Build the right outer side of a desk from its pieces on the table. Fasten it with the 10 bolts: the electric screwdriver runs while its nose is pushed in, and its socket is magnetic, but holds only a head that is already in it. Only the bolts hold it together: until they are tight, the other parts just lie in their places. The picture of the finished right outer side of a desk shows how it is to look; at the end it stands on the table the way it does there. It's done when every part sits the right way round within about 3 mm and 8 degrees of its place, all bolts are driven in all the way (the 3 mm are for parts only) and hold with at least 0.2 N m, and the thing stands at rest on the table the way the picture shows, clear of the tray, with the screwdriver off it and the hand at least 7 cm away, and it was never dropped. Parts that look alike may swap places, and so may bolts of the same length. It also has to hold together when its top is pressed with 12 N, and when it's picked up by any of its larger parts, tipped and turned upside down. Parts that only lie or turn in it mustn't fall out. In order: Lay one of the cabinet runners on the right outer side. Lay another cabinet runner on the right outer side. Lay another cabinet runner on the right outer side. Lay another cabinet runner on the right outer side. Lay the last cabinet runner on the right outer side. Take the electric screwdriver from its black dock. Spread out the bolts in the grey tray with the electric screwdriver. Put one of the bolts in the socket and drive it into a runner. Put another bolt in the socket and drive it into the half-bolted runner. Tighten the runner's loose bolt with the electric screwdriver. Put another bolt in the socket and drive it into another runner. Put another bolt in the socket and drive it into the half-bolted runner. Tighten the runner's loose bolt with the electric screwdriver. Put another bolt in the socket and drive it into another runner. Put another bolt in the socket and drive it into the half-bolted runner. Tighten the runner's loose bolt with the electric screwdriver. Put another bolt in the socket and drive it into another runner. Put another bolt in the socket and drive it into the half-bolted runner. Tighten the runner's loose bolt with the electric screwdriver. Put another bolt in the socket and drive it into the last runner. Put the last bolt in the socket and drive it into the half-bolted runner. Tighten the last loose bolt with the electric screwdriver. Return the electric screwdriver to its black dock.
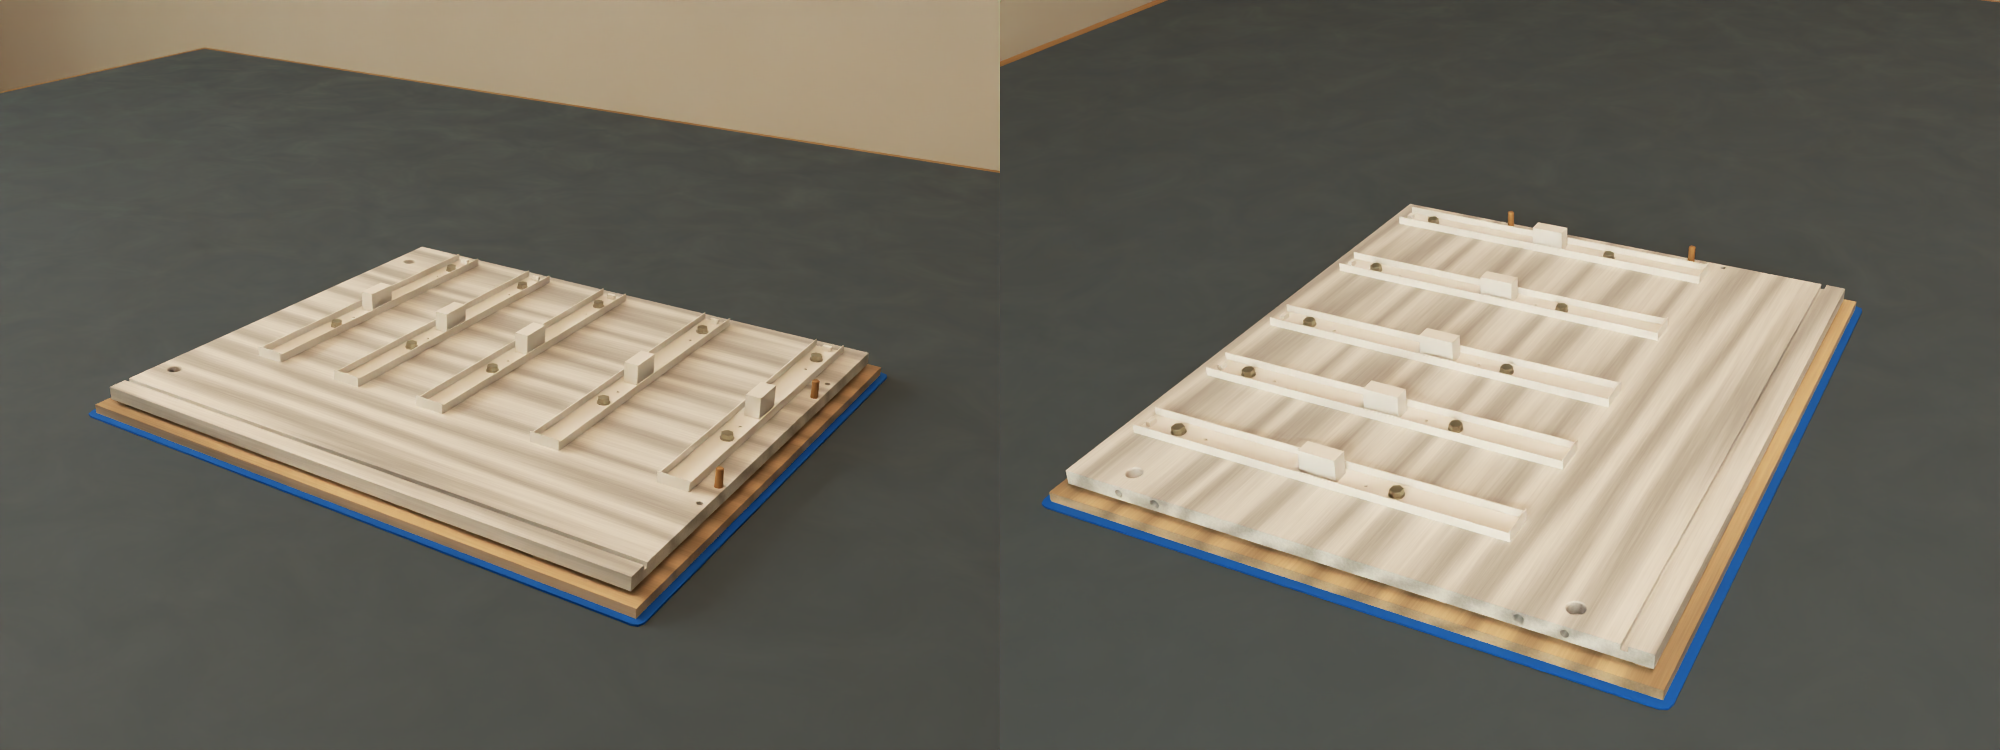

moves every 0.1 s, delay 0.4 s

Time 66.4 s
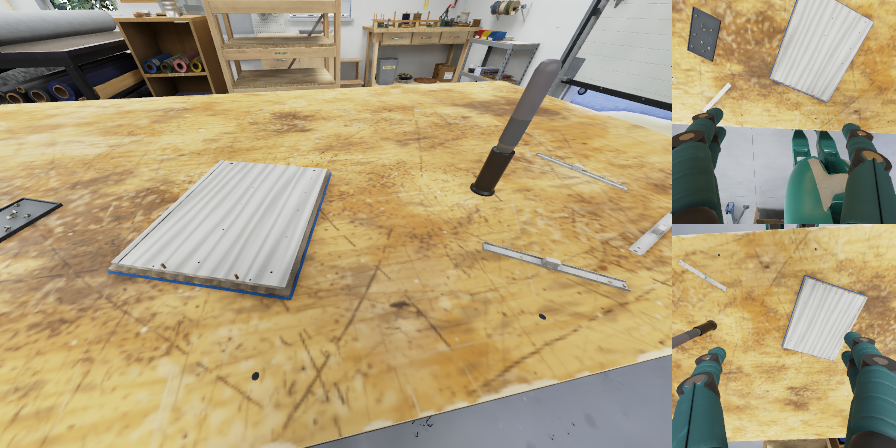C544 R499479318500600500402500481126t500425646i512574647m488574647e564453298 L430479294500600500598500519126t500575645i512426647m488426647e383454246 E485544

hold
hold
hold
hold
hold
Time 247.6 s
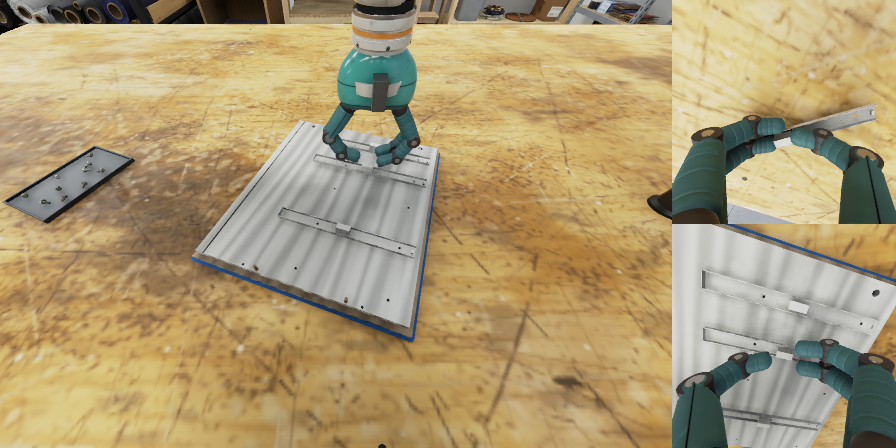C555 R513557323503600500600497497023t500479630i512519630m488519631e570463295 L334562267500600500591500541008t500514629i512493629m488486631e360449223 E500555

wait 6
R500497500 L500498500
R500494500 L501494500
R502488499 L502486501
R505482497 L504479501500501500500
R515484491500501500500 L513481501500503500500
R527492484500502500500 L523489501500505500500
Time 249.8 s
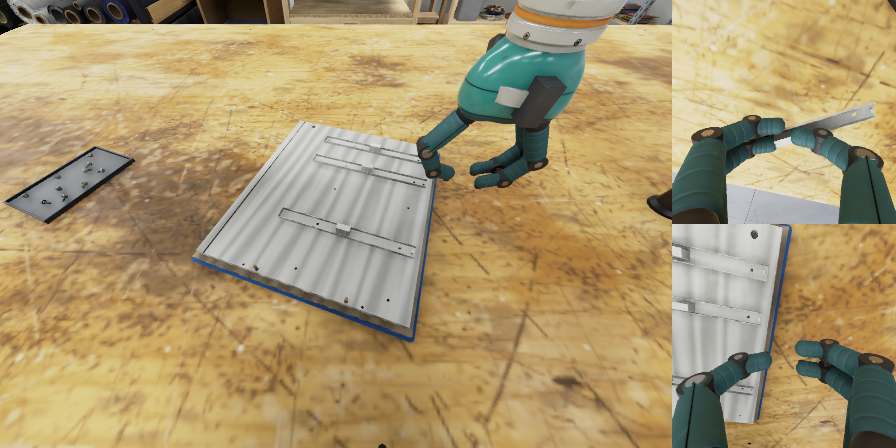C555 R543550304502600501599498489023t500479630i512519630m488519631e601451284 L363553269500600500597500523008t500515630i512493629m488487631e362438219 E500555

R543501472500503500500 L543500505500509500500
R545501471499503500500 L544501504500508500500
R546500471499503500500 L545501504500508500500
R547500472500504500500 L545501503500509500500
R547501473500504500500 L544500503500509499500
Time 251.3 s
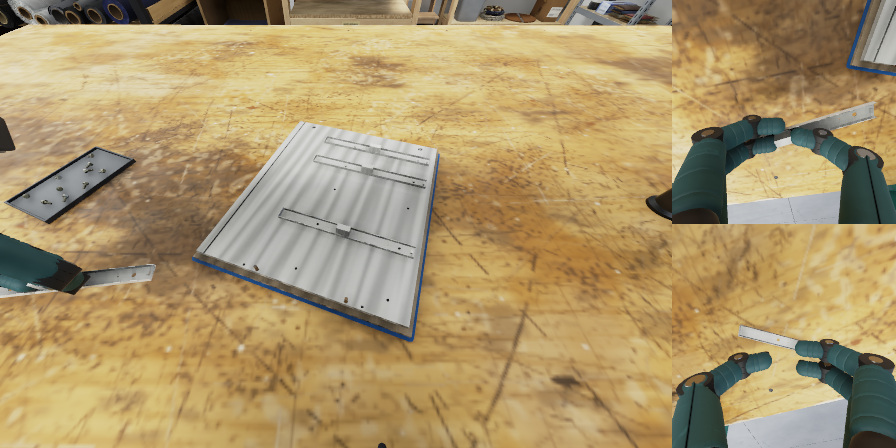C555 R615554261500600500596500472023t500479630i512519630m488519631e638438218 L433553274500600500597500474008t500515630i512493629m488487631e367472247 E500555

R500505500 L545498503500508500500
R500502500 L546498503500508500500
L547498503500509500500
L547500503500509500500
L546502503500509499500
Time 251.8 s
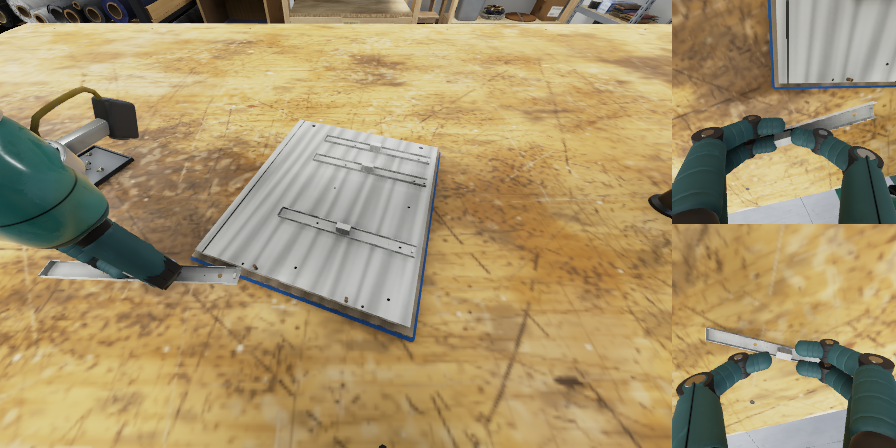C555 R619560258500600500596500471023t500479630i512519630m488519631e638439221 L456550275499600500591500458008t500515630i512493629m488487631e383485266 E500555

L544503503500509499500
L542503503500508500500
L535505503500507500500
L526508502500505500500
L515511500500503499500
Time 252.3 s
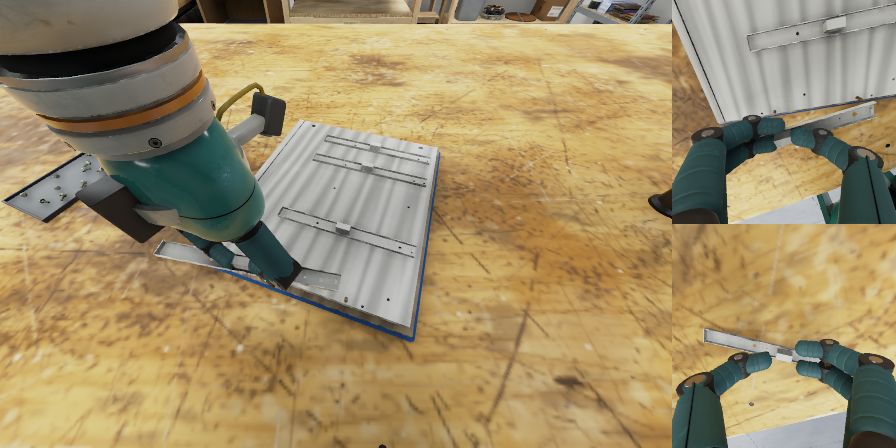C555 R619560258500600500596500471023t500479630i512519630m488519631e638440221 L481550277499600500583500444008t500515630i512493629m488487631e407493280 E500555

L506514499
L501514499
L500511499
L500507500
L499504500
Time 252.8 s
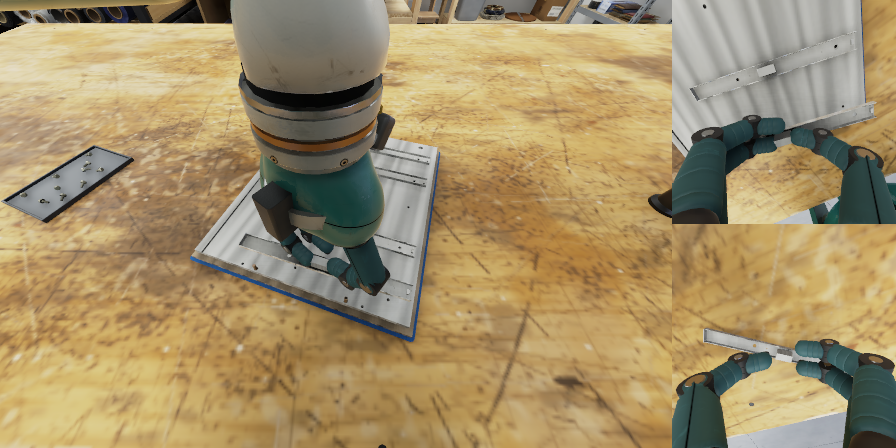C555 R618560258500600500596500471023t500479630i512519630m488519631e638440221 L498554278499600500576500435008t500515630i512493629m488487631e424496285 E500555

hold
hold
hold
hold
hold
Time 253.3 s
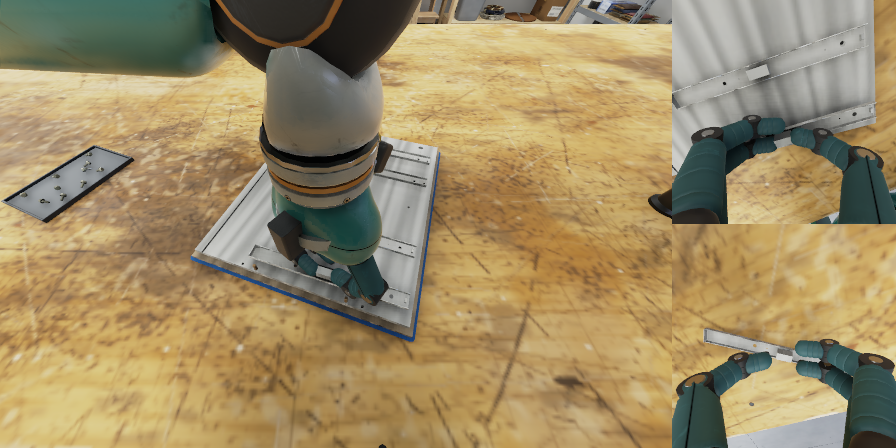C555 R619560258500600500596500471023t500479630i512519630m488519631e638440221 L498559278500600500576500435008t500515630i512493629m488487631e424498284 E500555

hold
hold
hold
hold
hold
hold
hold
hold
Lm500507497
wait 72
L500501499
L499501499499501501500
L500502500
L500502501499501500500
L500503500499501500500
L499502500499501500500
R500502500 L500501500
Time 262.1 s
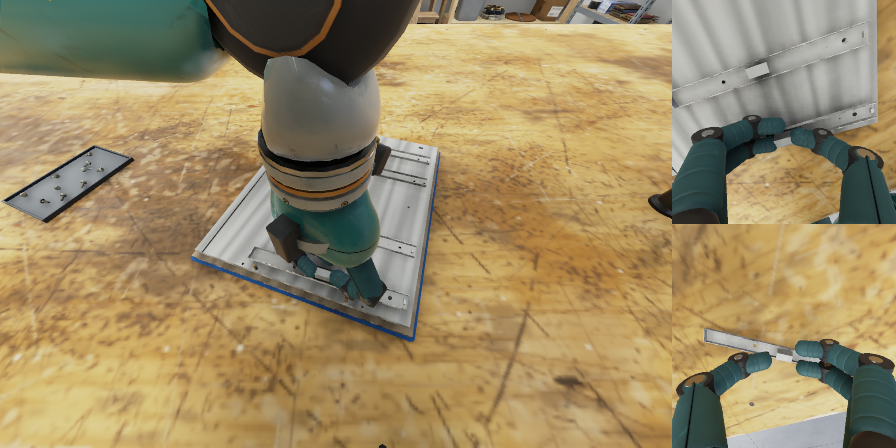C555 R619560258500600500596500471023t500479630i512519630m488519631e638440221 L498559277499600499576500435008t500515630i512493629m488487631e424499284 E500555

R500506500 L500501500
R500508500
R500508500 L500501500
R500506500 Lt500498499m500503499
R500505500 Lt500501500m500500501
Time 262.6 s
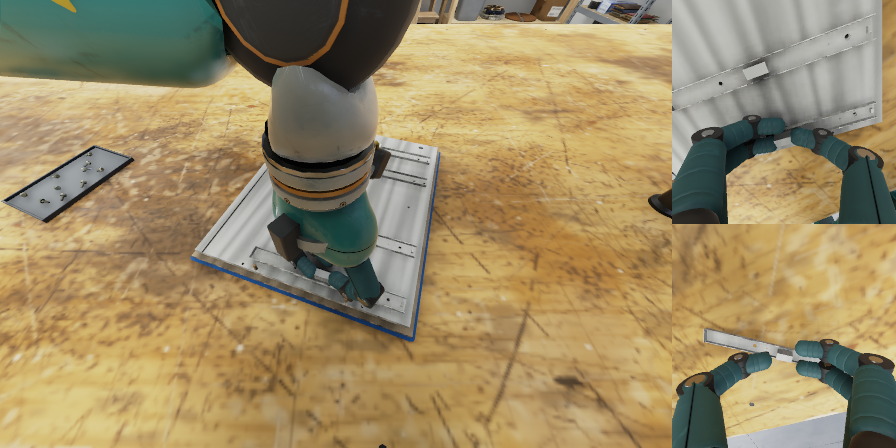C555 R619561258500600500596500471023t500479630i512519630m488519631e638440221 L497560278499600498575499434008t500515630i512493629m488487631e424499284 E500555

Lt500502500i500498500m500498500
R500501501t500502500m500499500 L500499500t500503500i500497500m500497500
Rt500506500i500495501m500495500 L500497500t500505500i500493500m500495499
Rt500506500 L500495500t500505500i500490501
Ri500495500m500495500 L500493500t500503500
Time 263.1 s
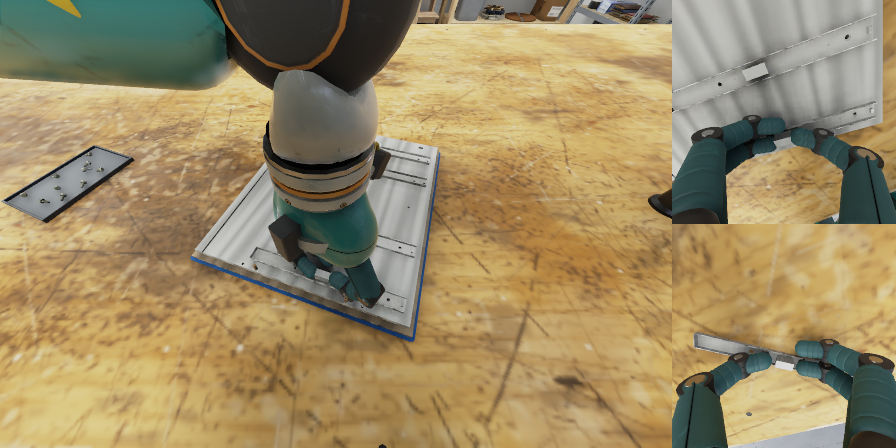C555 R618564258500600500596500471023t500479630i512519630m488519631e638442225 L498561278499600498575499434009t500515630i512493629m488486631e424499283 E500555

Rt500503500i500494500m500495500 L500492500
Rt500499499i500499499m500499499 L500494500i500497501
R501501499t500501498i500499499m500498498
R501500499t500503497i500498498m500496497
hold
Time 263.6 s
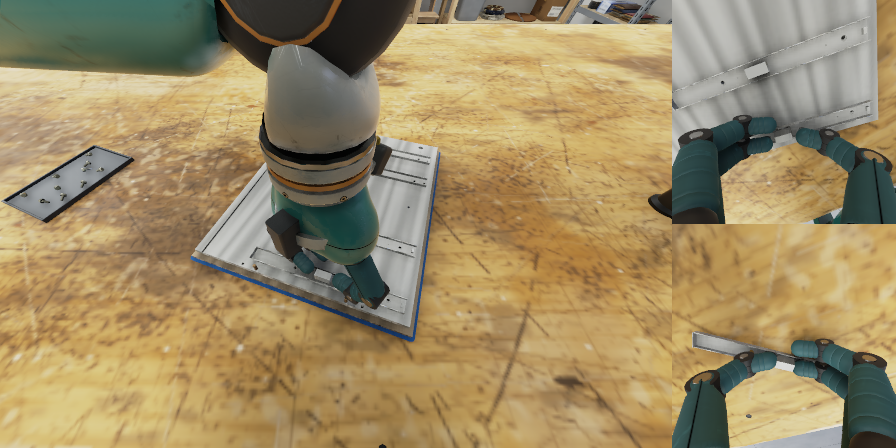C555 R618564258500600500596500471013t500485630i512514631m488515631e638442225 L498559277499600498575499434021t500521630i512483629m488481630e424498284 E500555

R500497500t500505498i500497499m500495499
R499496500
R499495500m500494498
R499495500i500498500
R499495500m500493497
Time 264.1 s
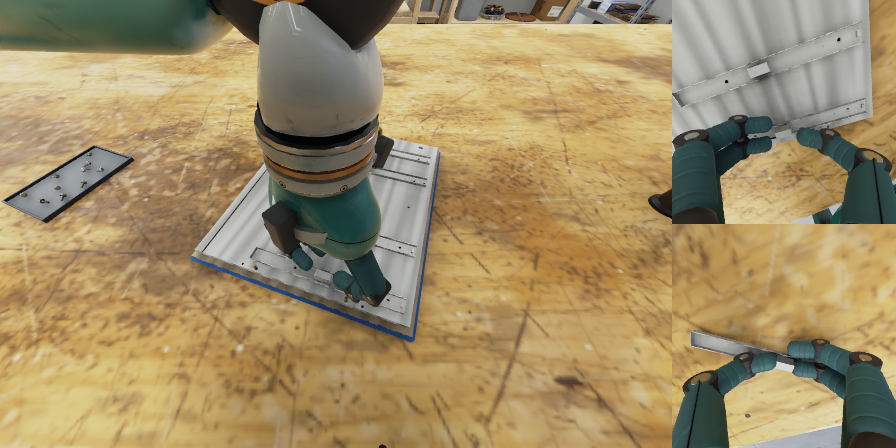C555 R619564258500600500596500471011t500485629i512511629m488515630e638442225 L498557277499600498575499434023t500521630i512481630m488481630e424497284 E500555

R500496500t500505498 L501499500
hold
R500499500
Rm500492497
hold
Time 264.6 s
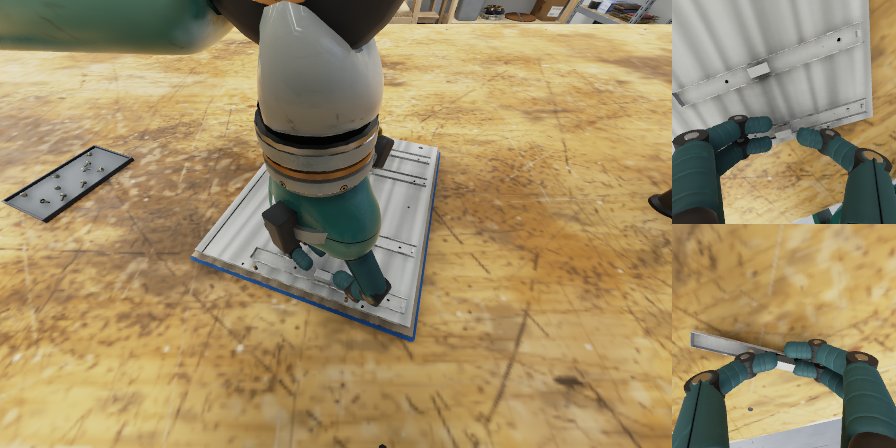C555 R618562258500600501596500471009t500485629i512508629m488515631e638440223 L498557277499600498575499434023t500521630i512481630m488481630e424497284 E500555

hold
Rm500492496
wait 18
Rm500492495
hold
hold
hold
hold
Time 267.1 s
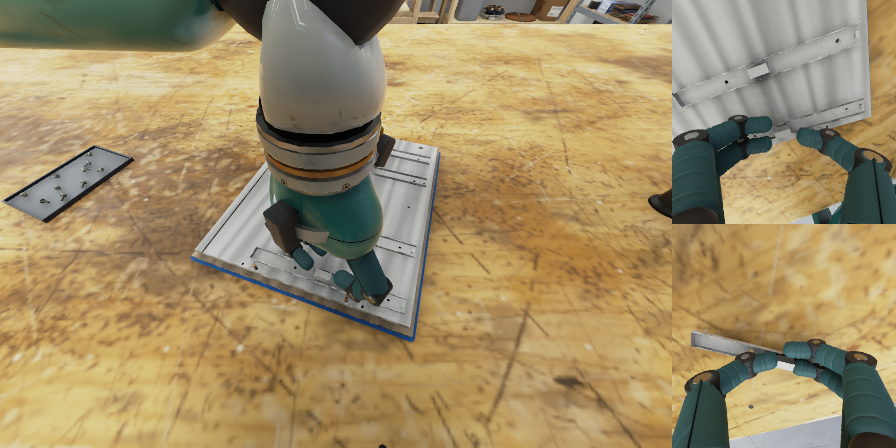C555 R618561258500600500596500471008t500486630i512508629m488515632e638440222 L498557277499600498575499434023t500521630i512481630m488481630e424497284 E500555

Rt500504498
hold
hold
hold
hold
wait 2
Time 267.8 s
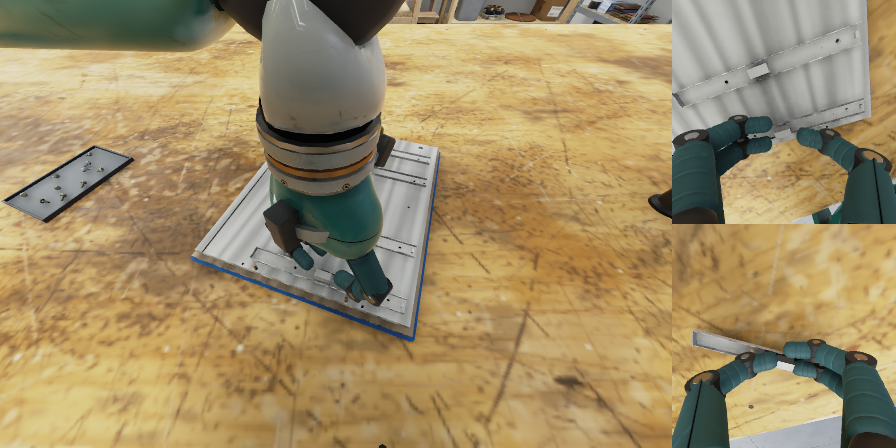C555 R618561258500600500596500471008t500486630i512508629m488515631e638440222 L498557277499600498575499434023t500521630i512481630m488481630e424497284 E500555

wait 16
Rm500491495
hold
hold
R500498500 L500499500
R500494500 L500496500
R499488501 L499490500
R496481501 L496483500
R488482504 L488482500
R478490510499498500500 L477486501
R468496516499497500500 L466490504
R462496519500497500500 L457493505
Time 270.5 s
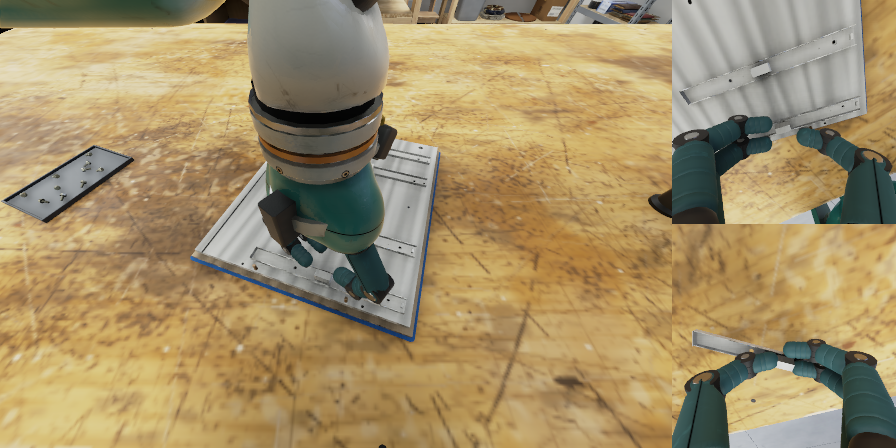C555 R618558258500600501596500471008t500485630i512508629m488515631e638439220 L497554277499600498575499434023t500521630i512481630m488481630e424496285 E500555

R460496520500497499500 L452494505
R460498519500497499500 L450495503
R460499519500497500500 L449493503
R461500520500497500500e488509543 L449491505
R459500520500497500500 L453491506
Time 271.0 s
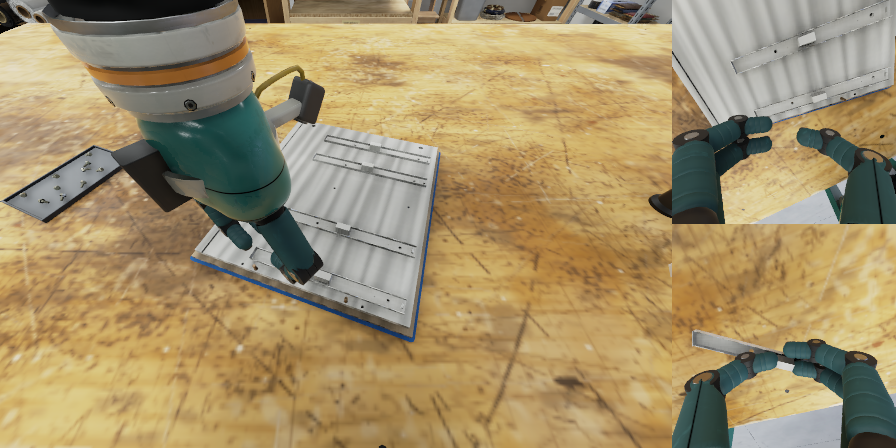C555 R603553265500600500597500475008t500485630i512508629m488515631e638440225 L481548279499600498575499434023t500521630i512481630m488481630e409490283 E500555

R458500520500497500500 L459494506
R458501519500497500500 L469497504
R458498521500497500500 L482498502
R459496519500497500500e474506539 L492499501
R459497518500497500500
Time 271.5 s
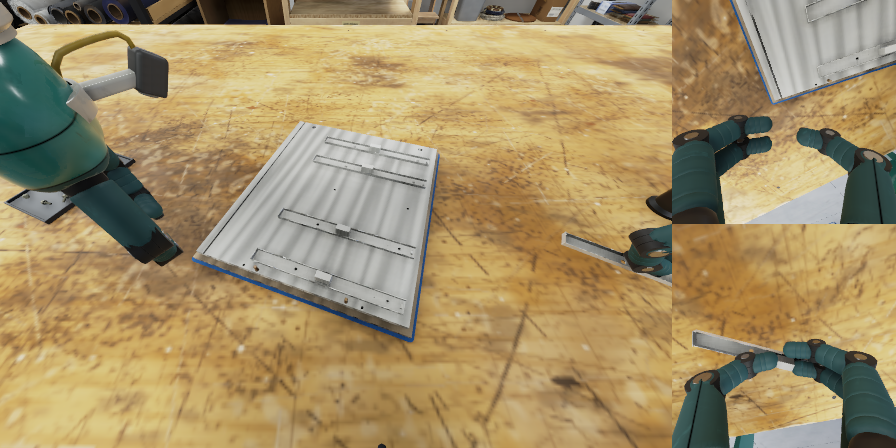C555 R579556276501600500598499480008t500485630i512508629m488515631e630449247 L453547282499600498575499434023t500521630i512481630m488481630e382482270 E500555

R458498518500497500500
R457498519501497500500
R458499519500497500500e465506530
R459499519500497500500
R459498520500496500500 L501500500
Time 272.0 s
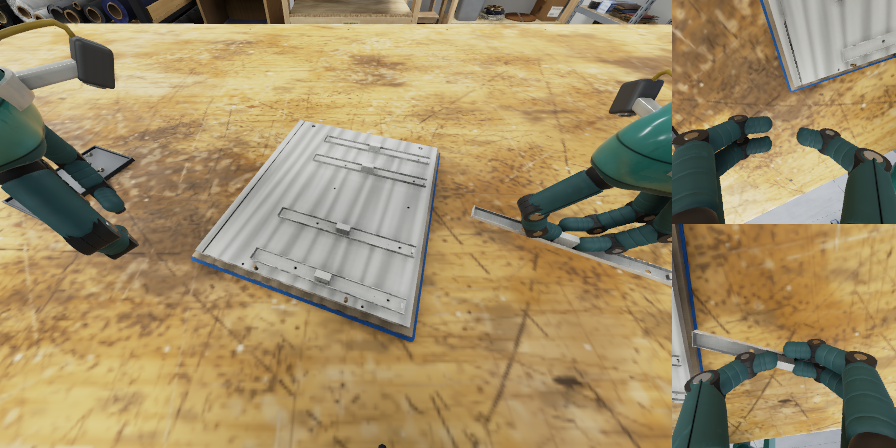C555 R559552286502600500599498486008t500485630i512508629m488515631e620451269 L448543282499600497575499434023t500521630i512481630m488481630e377474263 E500555

R460498518500496500500 L501501500
R459497519500497501500
R459499519500497500500e462504517
R459501519501497500500
R460501518501497500500
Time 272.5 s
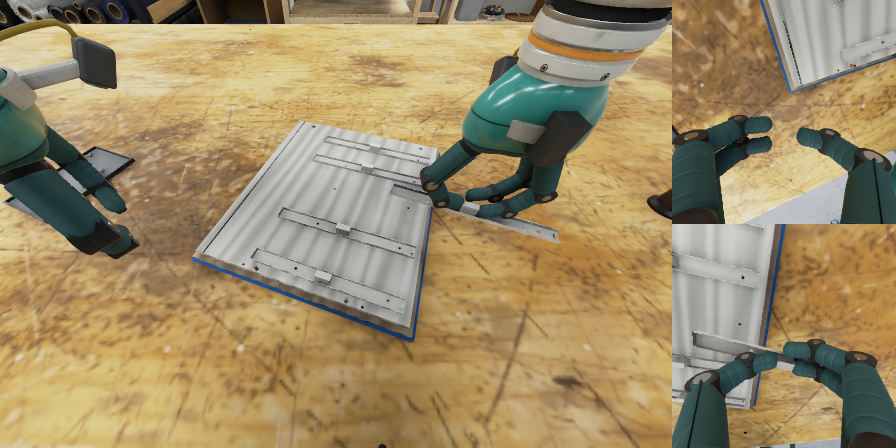C555 R537551296502600499600498492008t500485630i512508629m488515631e601455284 L448543282499600497575499434023t500521630i512481630m488481630e377474264 E500555

R465503516500497500500
R473506513500498500500
R483510509
R492513506
R497514503
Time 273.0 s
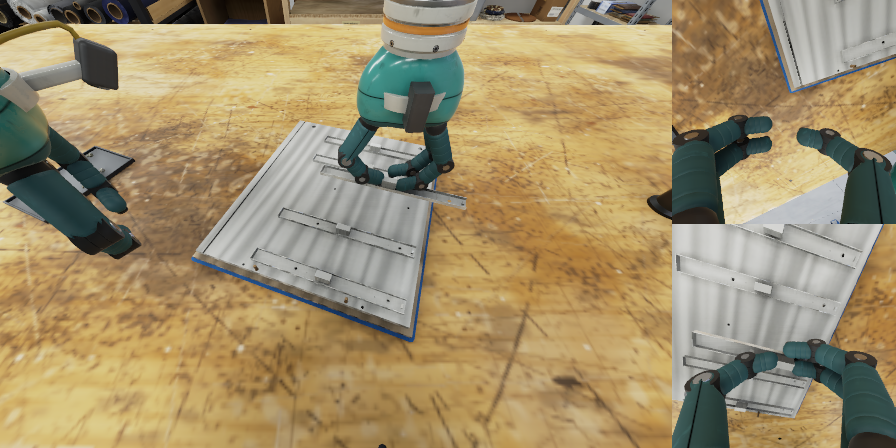C555 R515551306503600500600497498008t500485630i512508629m488515631e581459293 L448543282499600497575499434023t500521630i512481630m488481630e378474264 E500555

R499512501
R500509501
hold
R500502500
hold
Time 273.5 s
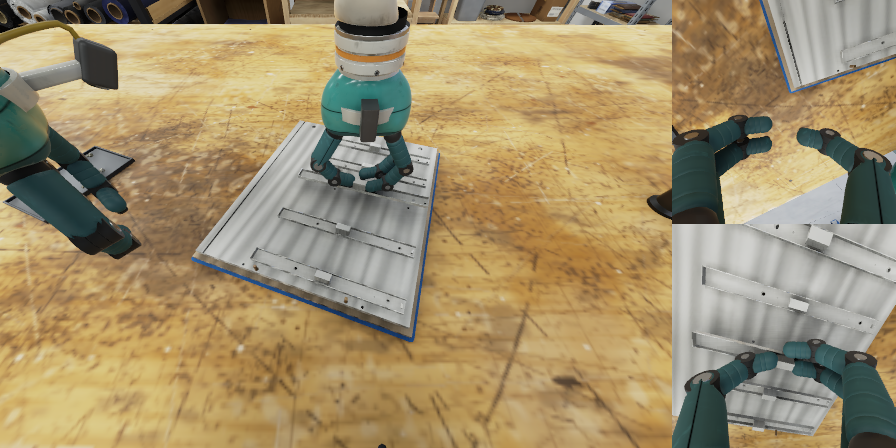C555 R508557310503600500600497499008t500485630i512508629m488515631e572464295 L448543282499600498575499434023t500521630i512481630m488481630e378474264 E500555

hold
hold
hold
hold
hold
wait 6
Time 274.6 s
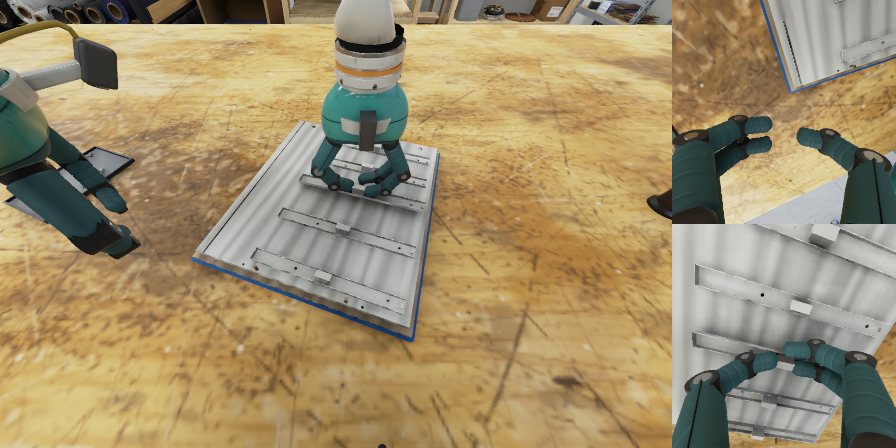C555 R508559310503600500600497499008t500485630i512508629m488515631e571466295 L448543282499600498575499434023t500521630i512481630m488481630e377474264 E500555

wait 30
Rt500504499
hold
Rt500504498
hold
hold
hold
hold
hold
hold
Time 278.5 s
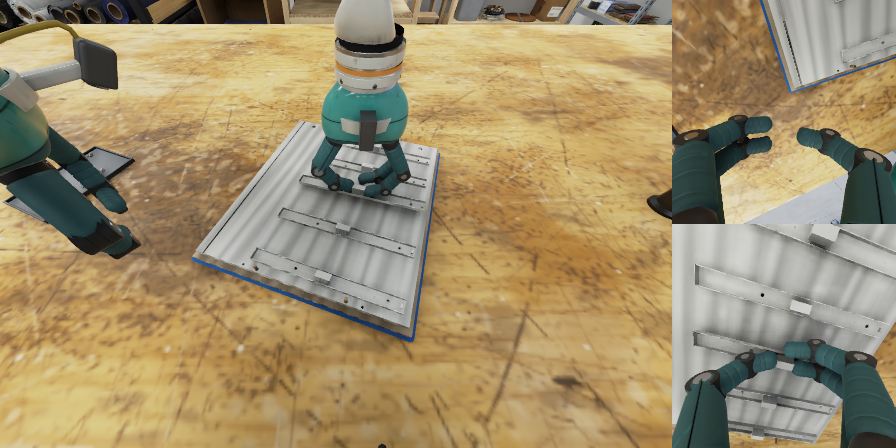C555 R508559310503600500600497499008t500485630i512508629m488514631e571466295 L448543282499600498575499434023t500521630i512481630m488481630e378474264 E500555

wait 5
R500500501
hold
R500502500
R499503500500500501500
R499503501
R500502501500500501500
hold
R500501501
hold
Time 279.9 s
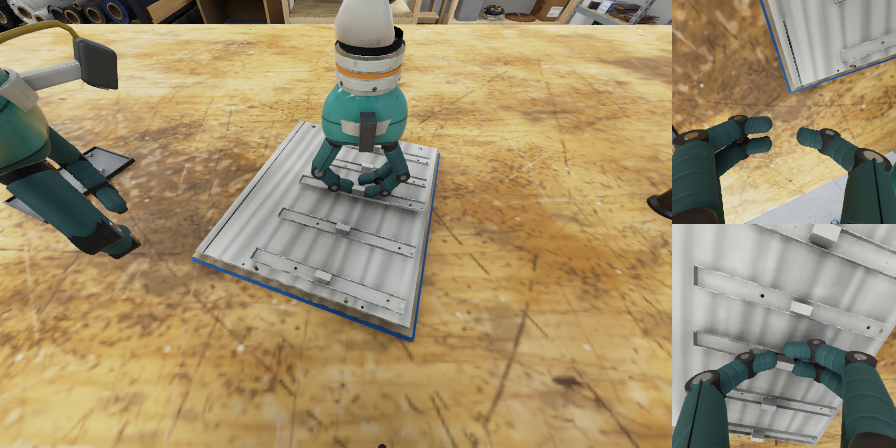C555 R508560310502600500600498499009t500485630i512508629m488514631e571466295 L448543282499600498575499434023t500521630i512481630m488481630e378474264 E500555

hold
R500501500
Rt500503499m500494497
Rt500501500m500498499
Rt500499500i500501500m500501500
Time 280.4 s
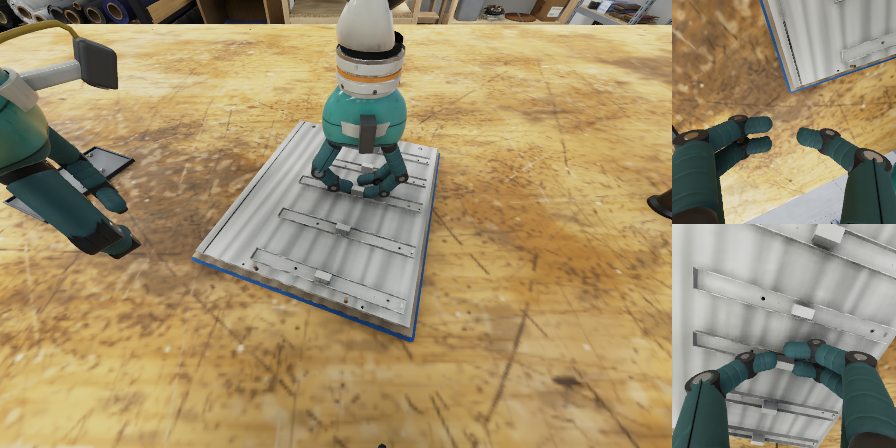C555 R508561311501600500600499499008t500485630i512508629m488514631e571467294 L448543282499600498575499434023t500521630i512481630m488481630e378474264 E500555

Rt500497500i500503500m500502500
Rt500496500i500504500m500504500
Rt500496500i500508501m500504500
Ri500507501m500502500
hold
hold
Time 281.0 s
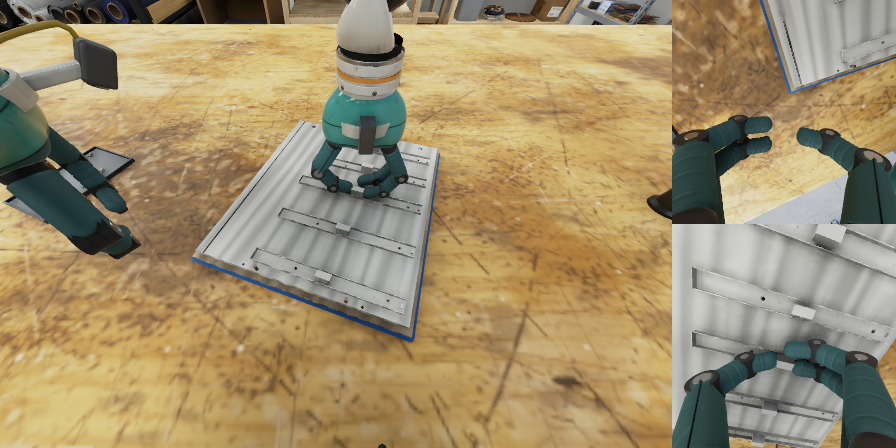C555 R508561311501600500600499499010t500484630i512508629m488515631e571467294 L448543282499600498575499434023t500521630i512481630m488481630e378474264 E500555

hold
Rt500498499i500502500m500501499
R499499500i500503500
R499498500t500499500i500502501
R499495500m500501500
R500493501
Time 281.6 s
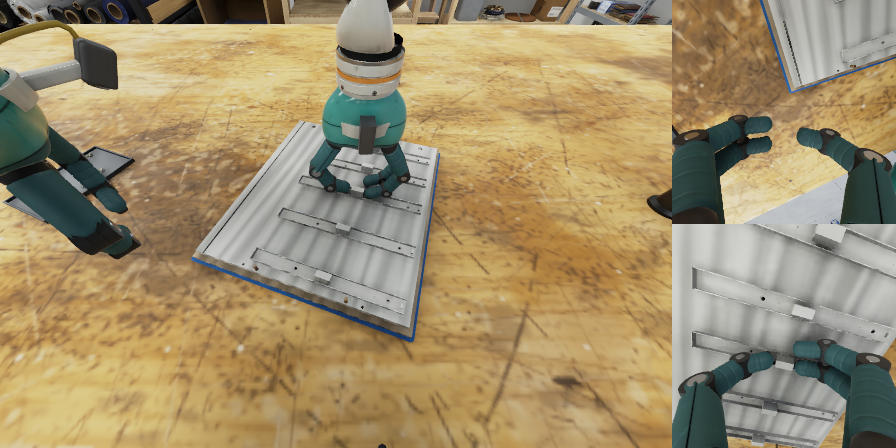C555 R508561311501600500600499499020t500481630i512517630m488518631e571467294 L448543282499600498575499434023t500521630i512481630m488481630e378474264 E500555

R500492501
R500493500
R500495500
hold
hold
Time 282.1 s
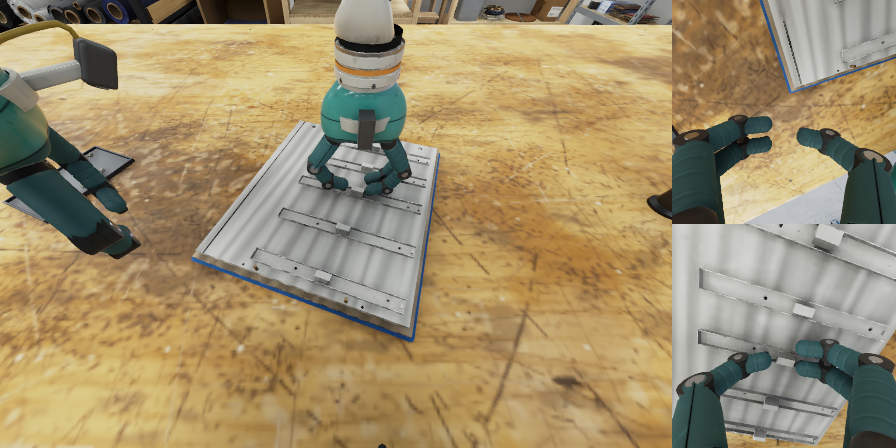C555 R508559311501600500600499499023t500479630i512519631m488519630e571466295 L448543282499600498575499434023t500521630i512481630m488481630e378474264 E500555

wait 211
R500499500
R501496500
R501490500
R500483499
R499476499
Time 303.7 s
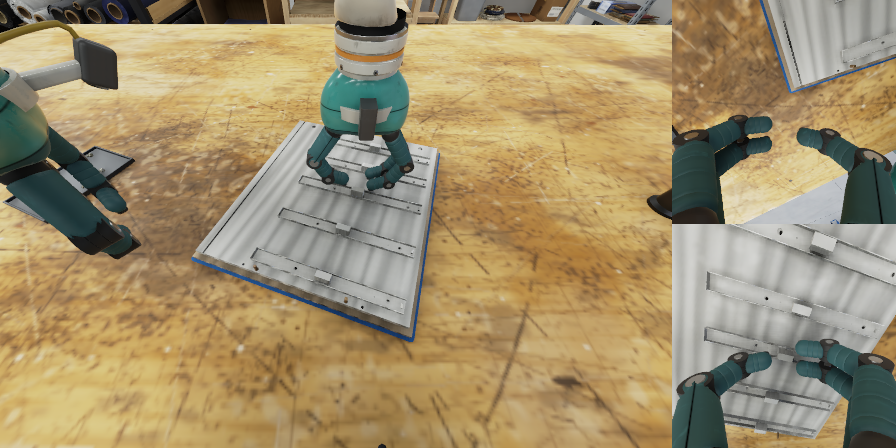C555 R508557311501600500600499499023t500479630i512519631m488519630e572465295 L448543282499600498575499434023t500521630i512481630m488481630e378474264 E500555

R499471500
R500469501e504478500
R500469500
R501469499
R500468499
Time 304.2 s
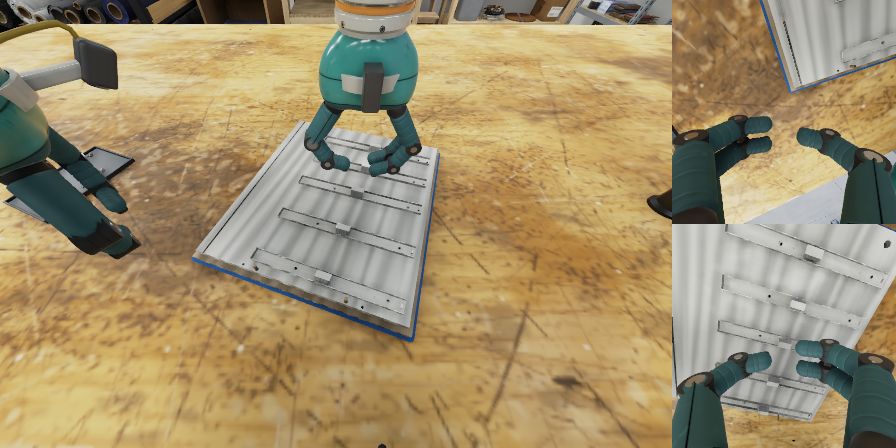C555 R508548311501600500600499499023t500479630i512519631m488520630e573460295 L448543282499600498575499434023t500521630i512481630m488481630e378474264 E500555

R502468500500501500500
R506468499500502500500
R514467499499507500500
R522467498499512500500
R531467499500516500500
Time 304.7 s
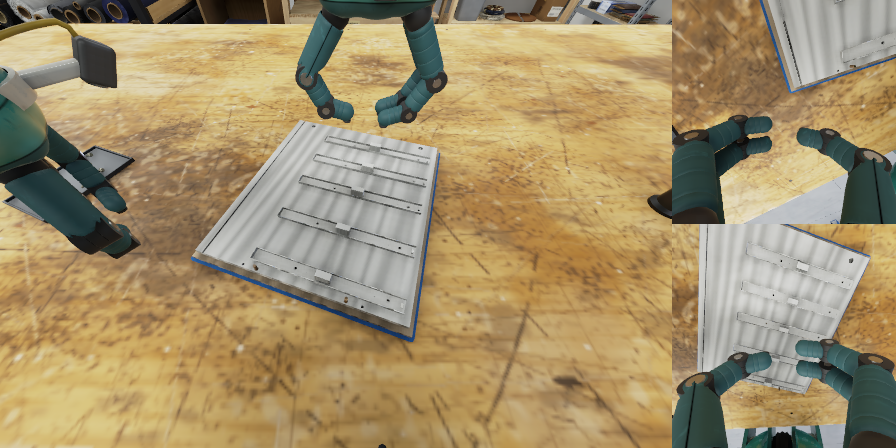C555 R508531310501600500600499499023t500479630i512519631m488520630e576449294 L448543282499600498575499434023t500521630i512481630m488481630e377474264 E500555

R538467500500520500500e534476481
R542467499500522500500
R543467497500522500500
R544473497500522500500
R543480498499522500500
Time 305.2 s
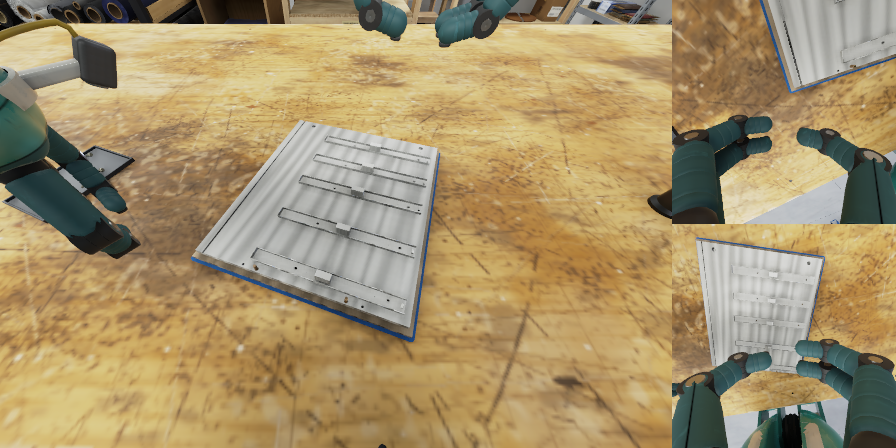C555 R519513310501600500598499479023t500479630i512519631m488520630e587439289 L448543282499600498575499434023t500521630i512481630m488481630e377474264 E500555

R543488497499522500500
R543494496500522499500
R544498496500523499500e527497472
R545499498500523500500
R545499497500522500500
